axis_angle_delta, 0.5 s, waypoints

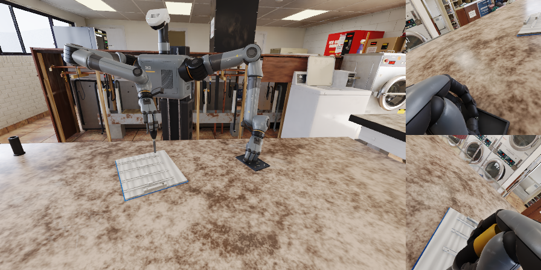R 391 85 933, 2 4 -100, 82 57 4, 27, tips 16 27 123, 26 70 124, 6 70 124, -14 42 56. L 289 532 762, 5 -29 -96, -99 -11 -2, 0, tips 17 -37 107, 24 -53 109, 6 -44 70, -13 -41 62. Base. Camera 1150 526 1245, -90 -23 -38, -26 97 2

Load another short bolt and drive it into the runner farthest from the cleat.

right position: 0.0 0.0 0.1; rotation: -0.72 0.70 0.01 0.4; gripper: 1.2; thumb: 0.4 3.3 -1.3; index: 0.0 -1.6 -0.4; middle: -0.1 -1.8 -0.7; ring: 0.0 0.0 0.0
left position: -0.1 0.0 -0.2; rotation: -0.98 0.15 0.16 0.1; thumb: 0.0 -0.1 0.0; index: 0.0 0.2 0.0; middle: 0.0 0.0 0.1; ring: 0.0 0.0 0.0
base: 0.0 0.0 0.1
